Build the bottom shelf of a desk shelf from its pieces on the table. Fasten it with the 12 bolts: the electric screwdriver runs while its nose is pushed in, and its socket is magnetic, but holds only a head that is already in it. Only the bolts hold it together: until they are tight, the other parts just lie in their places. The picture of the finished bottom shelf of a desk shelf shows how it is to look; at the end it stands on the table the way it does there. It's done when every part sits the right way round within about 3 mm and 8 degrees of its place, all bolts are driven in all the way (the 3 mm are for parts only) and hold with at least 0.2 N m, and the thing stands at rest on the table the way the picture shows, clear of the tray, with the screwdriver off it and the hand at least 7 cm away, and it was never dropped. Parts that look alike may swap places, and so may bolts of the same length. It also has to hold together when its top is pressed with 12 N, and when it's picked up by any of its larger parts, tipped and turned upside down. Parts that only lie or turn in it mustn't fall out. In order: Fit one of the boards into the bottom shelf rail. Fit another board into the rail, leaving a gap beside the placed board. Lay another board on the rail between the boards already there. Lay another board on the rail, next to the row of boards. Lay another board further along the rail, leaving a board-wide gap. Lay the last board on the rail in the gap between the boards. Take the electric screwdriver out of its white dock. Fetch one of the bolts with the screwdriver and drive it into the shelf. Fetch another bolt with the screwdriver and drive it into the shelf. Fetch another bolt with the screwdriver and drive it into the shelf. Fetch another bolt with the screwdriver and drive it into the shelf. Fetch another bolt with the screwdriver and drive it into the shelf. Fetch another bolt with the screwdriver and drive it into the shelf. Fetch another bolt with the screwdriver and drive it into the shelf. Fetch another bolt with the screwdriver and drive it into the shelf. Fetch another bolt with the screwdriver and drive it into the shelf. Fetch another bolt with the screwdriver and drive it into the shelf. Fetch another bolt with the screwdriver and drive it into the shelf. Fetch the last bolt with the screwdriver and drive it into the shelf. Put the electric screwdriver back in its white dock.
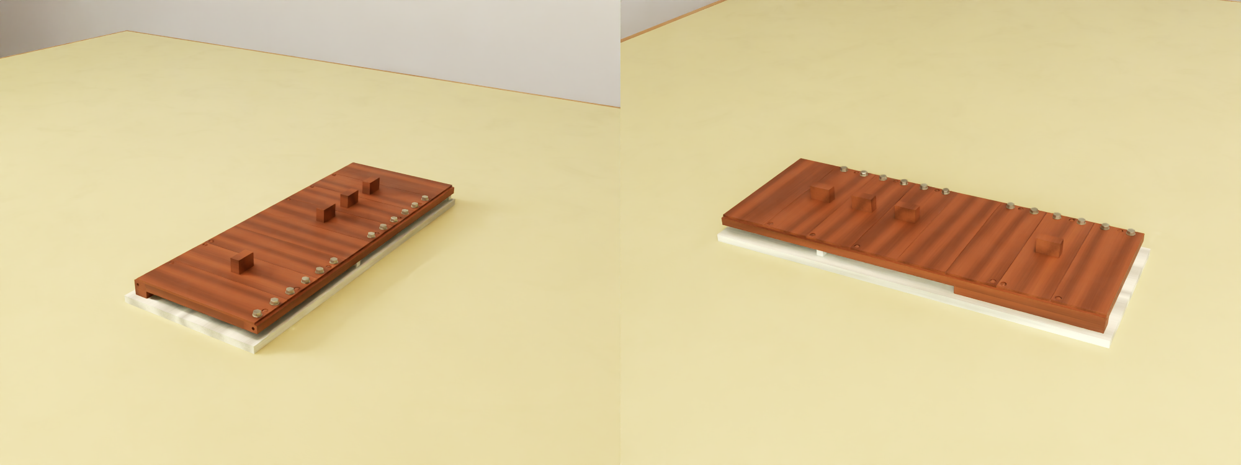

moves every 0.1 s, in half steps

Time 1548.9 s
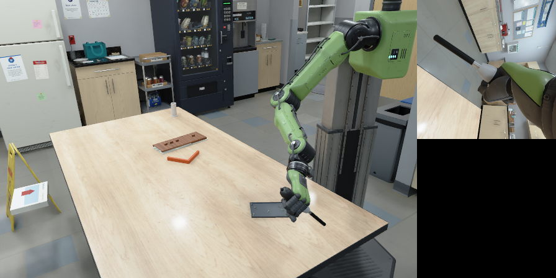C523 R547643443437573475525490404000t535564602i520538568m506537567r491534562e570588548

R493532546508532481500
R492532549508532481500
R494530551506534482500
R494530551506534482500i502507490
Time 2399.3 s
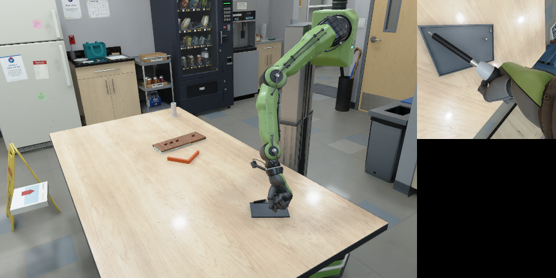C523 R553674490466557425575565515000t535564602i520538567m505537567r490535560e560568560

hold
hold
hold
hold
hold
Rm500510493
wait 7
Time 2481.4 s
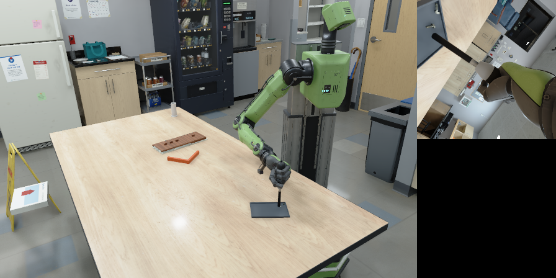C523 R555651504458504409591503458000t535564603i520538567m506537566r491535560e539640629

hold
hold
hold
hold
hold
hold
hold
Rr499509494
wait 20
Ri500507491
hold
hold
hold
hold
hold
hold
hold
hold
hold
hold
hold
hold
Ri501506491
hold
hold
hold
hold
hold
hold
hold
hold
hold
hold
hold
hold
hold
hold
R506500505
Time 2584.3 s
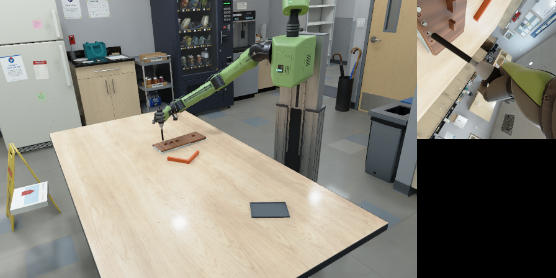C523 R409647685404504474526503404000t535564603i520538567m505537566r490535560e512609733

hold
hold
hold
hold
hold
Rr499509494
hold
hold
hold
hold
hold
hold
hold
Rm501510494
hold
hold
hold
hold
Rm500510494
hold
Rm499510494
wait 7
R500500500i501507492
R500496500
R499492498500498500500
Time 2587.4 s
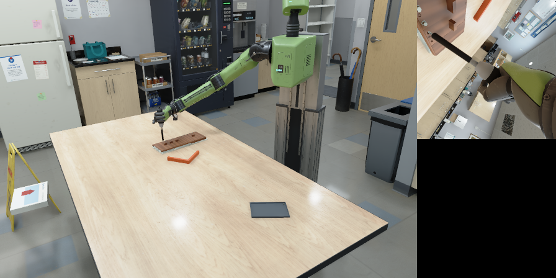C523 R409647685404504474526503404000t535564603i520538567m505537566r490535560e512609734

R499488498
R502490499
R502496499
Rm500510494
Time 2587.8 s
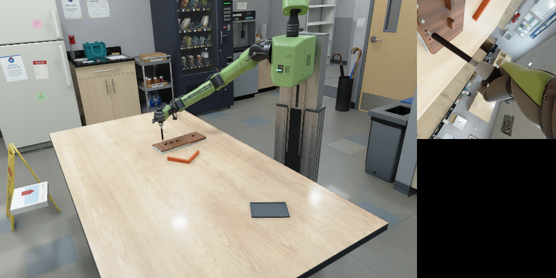C523 R409646685404504473527503404000t535564603i520538567m505537566r490535560e512608734

hold
hold
R503498500
Ri501506491
hold
hold
hold
hold
Rr499509494
hold
hold
hold
hold
hold
hold
Ri500507491
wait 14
Rm501510494
hold
Ri501506491
hold
Rm500510494
hold
Rm499510494
hold
Rr499509493
hold
hold
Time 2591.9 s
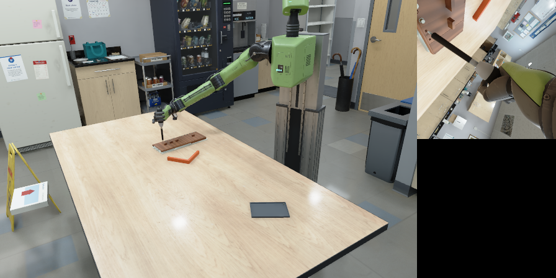C523 R409646685404503473527503404000t535564603i520538567m505537566r490535560e512608734

hold
hold
hold
hold
hold
hold
hold
hold
hold
Rr500509494
hold
hold
hold
Rr499509494
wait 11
R503500500
R503502500i500507492
hold
R500500500
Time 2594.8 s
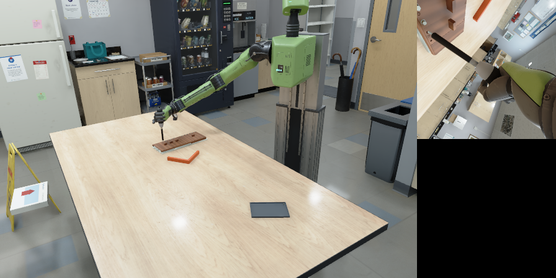C523 R409647685404503473527503404000t535564603i520538567m505537566r490535560e512609734

R502500499
R503500498
R504498499500498500500
R504498502
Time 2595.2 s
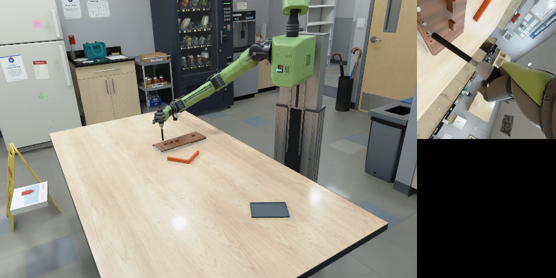C523 R409647685404503473528503404000t535564603i520538567m505537566r490535560e512609734

R501500504499500498500r499509494
R497498502
R497498500500502500500i501506491
R498500497
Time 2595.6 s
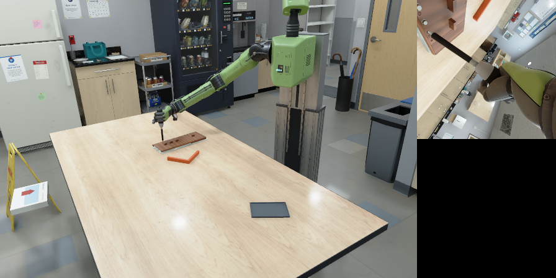C523 R409647685404503473527502404000t535564603i520538567m505537566r490535560e512609733

R502500499
R504500499
hold
R502500499
hold
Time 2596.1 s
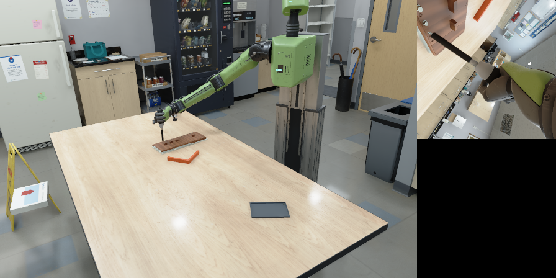C523 R409648685404502473527503404000t535564603i520538567m505537566r490535560e512609733

hold
hold
hold
hold
Rm501510493
hold
hold
hold
hold
Rm499510494r499509493
hold
hold
hold
hold
hold
Rm500511494
hold
hold
hold
hold
hold
hold
Rr500509494
hold
hold
Rr499509494
hold
hold
hold
hold
hold
hold
hold
hold
hold
hold
Ri500507491
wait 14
Ri501507492
hold
hold
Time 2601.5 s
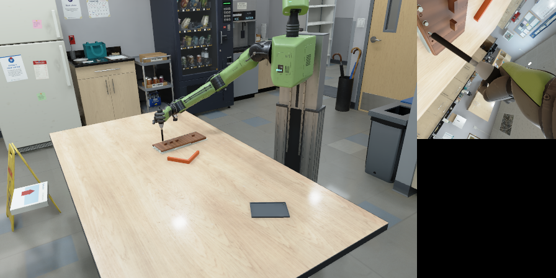C523 R409648685404502473527503404000t535564603i520538567m505537566r490535560e512609733

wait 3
Ri501506491
hold
Rr499509493
hold
hold
R501500502
R501502502m500510493
R500502500500502497500
R502500499
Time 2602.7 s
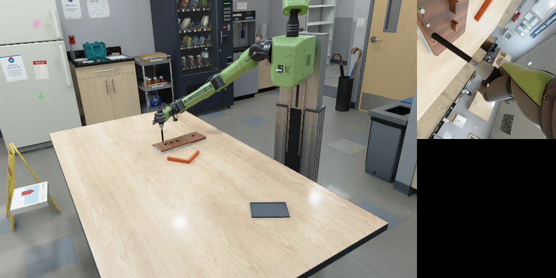C523 R409648685403503474526502403000t535564603i520538567m506537566r490535559e512610733

R503500498
R505498496
hold
R500498500
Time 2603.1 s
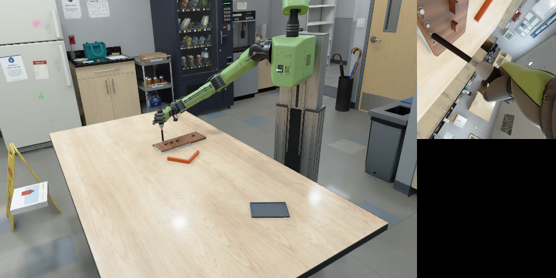C523 R409648685404503474526503404000t535564603i520538567m506537566r490535559e512610733

R495500504499504498500m500511494
R494500505
hold
R503498500500498500500
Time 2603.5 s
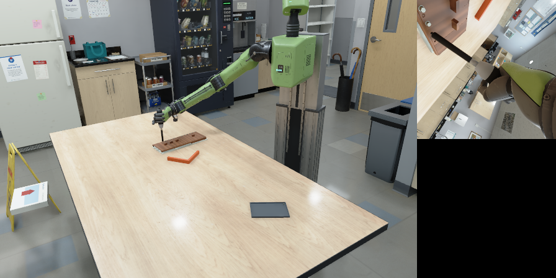C523 R408648685403503476525502403000t535564603i520538567m506537566r490535559e512610732

R510498500500496500500r499509494
R510498500500494500500
hold
R500500497502502499500i500507491
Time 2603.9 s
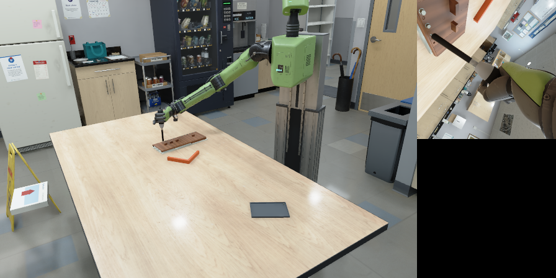C523 R410648685404503473527502404000t535564603i520538567m506537566r490535559e512610733

R494502495502506499500
R492502493500506497500
hold
R500500500
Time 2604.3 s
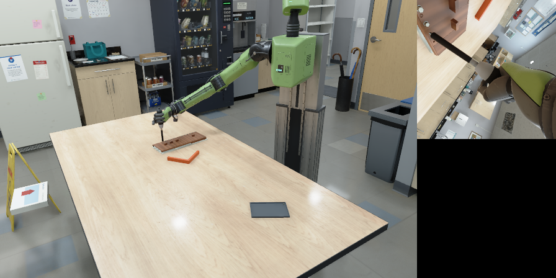C523 R409648685403504476524503403000t535564603i520538567m506537566r490536560e512610732

R502500503500498500500
hold
R501500502
R501500502r500509494
hold
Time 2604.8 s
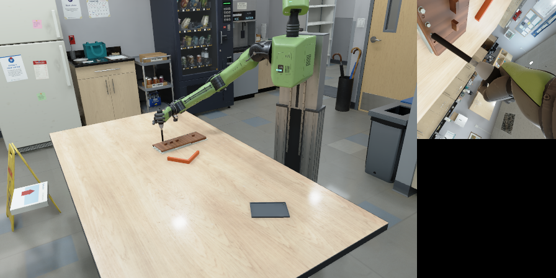C523 R409648685403503475525503403000t535564603i520538567m506537566r491535560e512610733

hold
hold
Ri501506491m499510494
hold
hold
hold
hold
hold
hold
Rm500510494
hold
hold
hold
Rr499509493
hold
Rm501510494
hold
hold
hold
Rr499509494
hold
Rm499510494
hold
hold
hold
hold
hold
hold
hold
hold
hold
hold
hold
hold
Rm500510494
hold
hold
hold
hold
hold
hold
hold
hold
Rm501510494
Rr500509494
hold
hold
hold
Rm499510494
Rr499509494
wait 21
R502498499500498500500
R503496498
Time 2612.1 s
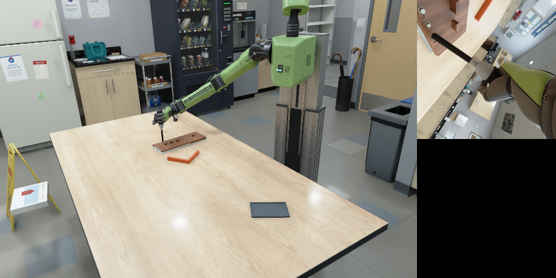C523 R409648685403503475525503403000t535564603i520538567m505537566r491535560e512610733

R503496498
R503498498
R504498499m501510494r499509494
R506498498499498498500
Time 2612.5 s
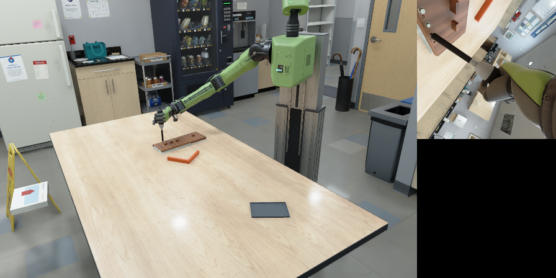C523 R409648685403503474526503403000t535564603i520538567m506537566r490535560e512610733

hold
hold
R499500498500502497500
R493502498500506497500m500510494
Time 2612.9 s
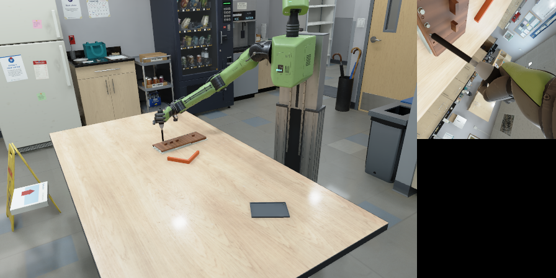C523 R409648685403503474526503404000t535564603i520538567m506537566r490535560e512610733

R493502498
hold
R501500502m499510493
R505500506497496500500
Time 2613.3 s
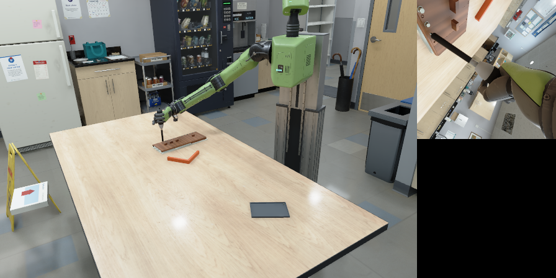C523 R409648685403504475525503403000t535564603i520538567m505537566r490535560e512610733

R508498507
R505498504500498500500
R502500496
R500502490502502499500
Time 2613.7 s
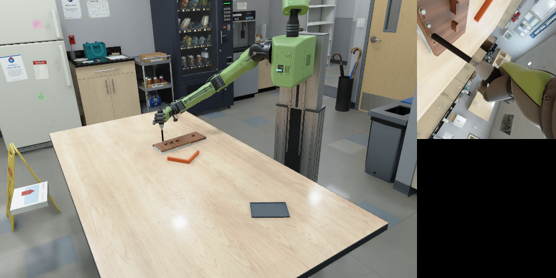C523 R410648685404502474526502404000t535564603i520538567m505537566r490535560e512610733

R500502490
R501502494500502497500m500511494
R500502500i500507491
R500502503
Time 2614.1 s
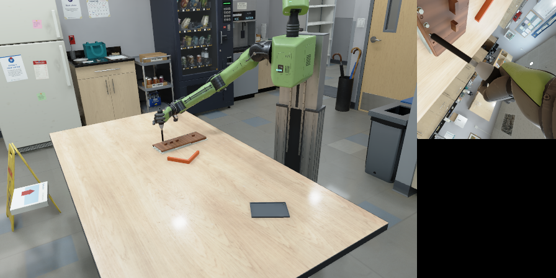C523 R409648684403503475526503403000t535564603i520538567m505537566r490536560e512610733

R499502506
hold
hold
hold
hold
Ri501506491
hold
hold
Rm501510494
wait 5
Rm500510493
hold
hold
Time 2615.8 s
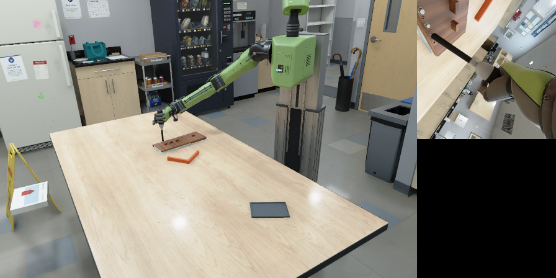C523 R409648685403504475525503403000t535564603i520538567m505537566r490535560e512610733

hold
Rm499510494
hold
hold
hold
Rr500509493
hold
hold
hold
Rm500510494
hold
Ri501506491
hold
hold
hold
Rm501510494
hold
Rr499509494
hold
hold
hold
Rm499510494
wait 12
Rm501510494
hold
hold
hold
hold
Rm500510494
hold
hold
Rm499510494
hold
hold
hold
hold
hold
hold
hold
hold
hold
hold
Ri500507491m500510494
hold
hold
hold
hold
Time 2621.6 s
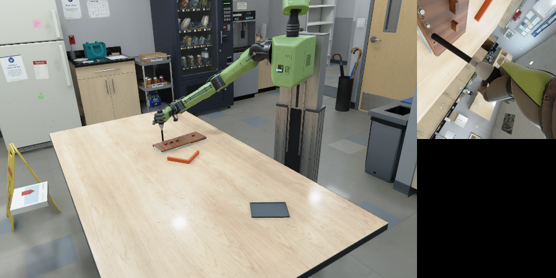C523 R409648685403504475525503403000t535564603i520538567m505537566r490535560e512610733

R502500499
R502496499500498500500m501510494
hold
R502498499
Ri501506491
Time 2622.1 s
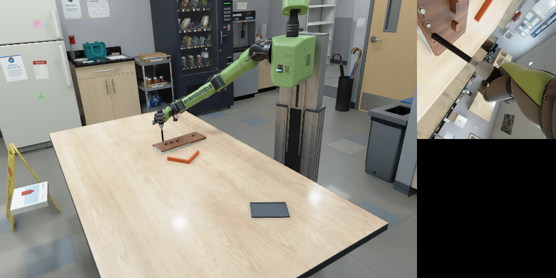C523 R409648685403503474526503403000t535564603i520538567m506537566r490535560e512610733

R499500496499502498500
hold
hold
R501500502m499510493
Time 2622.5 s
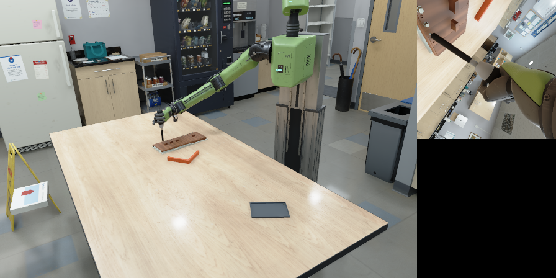C523 R409648684403503475525503403000t535564603i520538567m506537566r490536560e512610733

R501500507
R499500508
hold
R503500498500500500500
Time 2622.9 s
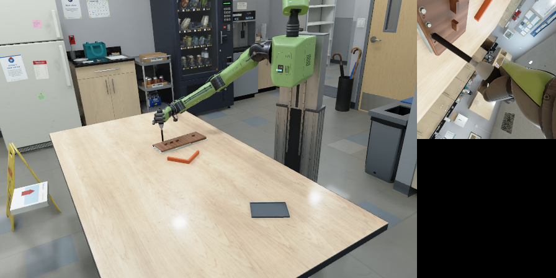C523 R409648685403503475525502403000t535564603i520538567m505537566r490535560e512610732

R507500492500498500500
R508500491
R506500495502498499500
R499500498500502500500m500511494
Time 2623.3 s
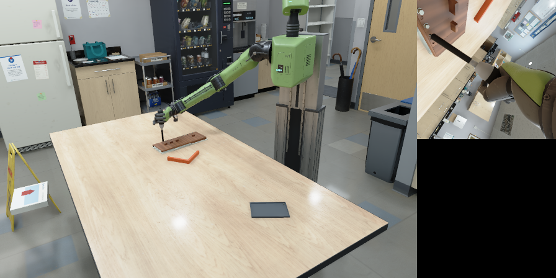C523 R410648684404503473527503404000t535564603i520538567m505537566r490535560e513610733

R491502502499506498500
R490502503
R494502502499504498500
R500502500500500500500
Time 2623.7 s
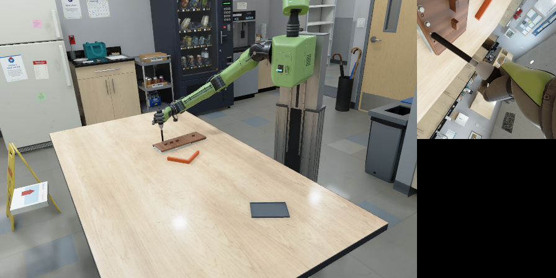C523 R409648685403504476524503403000t535564603i520538567m505537566r490536560e512610732

R504500499500498500500
R504500499
hold
hold
Rm501510494
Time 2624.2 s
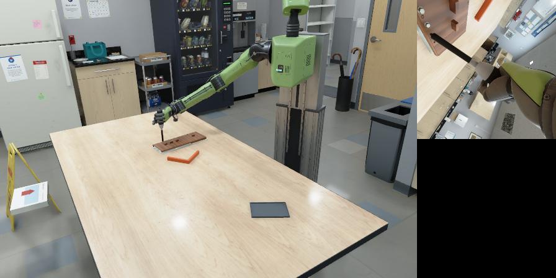C523 R409648685403503475525503403000t535564603i520538567m506537566r491535560e512610733

hold
hold
hold
Rr500509493
hold
Rm500510493
hold
Rr499509493
Rm499510494
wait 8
Ri501507492r499509494
Rm500511494
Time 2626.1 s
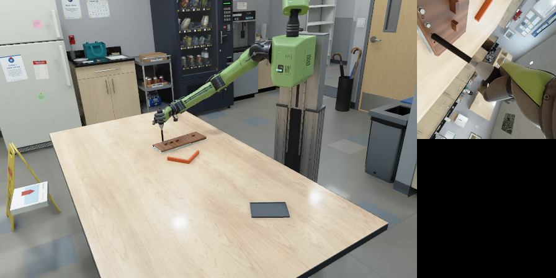C523 R409648685403504475525503403000t535564603i520538567m505537566r490535560e512610733

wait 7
Ri501506491
hold
Rm501510493
hold
hold
hold
Rr500509493
Rm500510494
hold
hold
Rm499510494
hold
hold
Rr499509493
hold
hold
hold
hold
hold
hold
Ri500506491
hold
hold
hold
hold
Rm501510494
hold
hold
hold
hold
hold
hold
Rm499510494r499509494
hold
Ri501506491
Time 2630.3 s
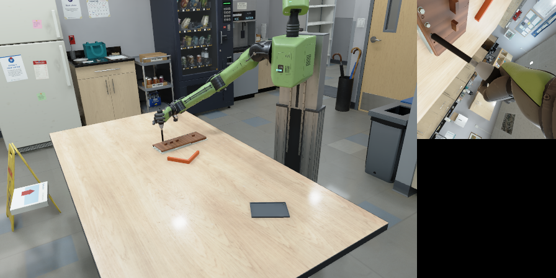C523 R409648685403504475525503403000t535564603i520538567m505537566r490536560e512610733

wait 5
R502498499500498500500
R504496499
Rm501510493
R502498499
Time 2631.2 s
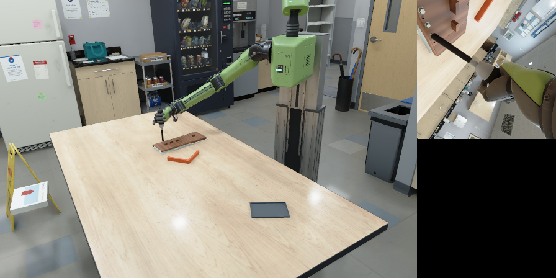C523 R409648685403503474526503404000t535564603i520538567m506537566r490535560e512610733

R503500498
R504500495499500498500r500509493
hold
R502500499
